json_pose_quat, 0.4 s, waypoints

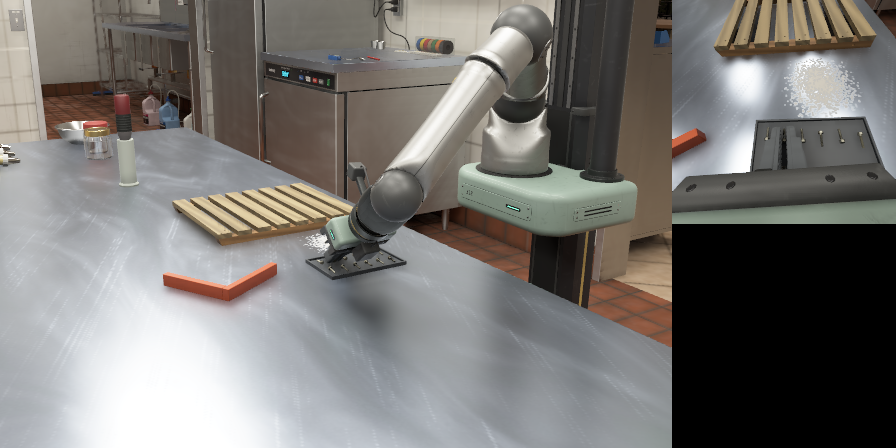R 573 148 18, 5 -77 -64, -100 -7 0, 6. Base. Camera 1164 1213 455, -46 -83 -30, -87 49 0
{"arm": {"position": [0.573, 0.148, 0.018], "rotation": [0.289, 0.661, -0.619, 0.309], "gripper": 0.006}, "base": [0.000, 0.000, 0.000]}

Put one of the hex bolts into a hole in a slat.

{"arm": {"position": [0.574, 0.145, 0.030], "rotation": [0.282, 0.663, -0.623, 0.305], "gripper": 0.000}}
